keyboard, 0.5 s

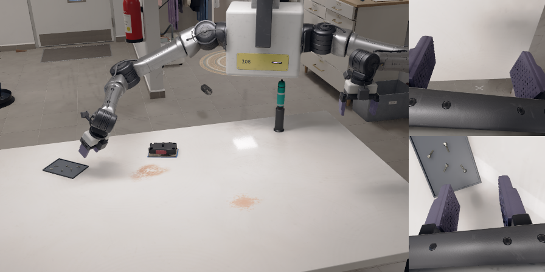R -457 867 1560, -49 83 26, 57 8 82, 50. L 510 672 1455, 0 100 0, 100 0 -2, 94. Base. Camera 948, -1 46 89, 100 2 0

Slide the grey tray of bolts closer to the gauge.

R> a19 r6 s7 k16 e31 l6 x39
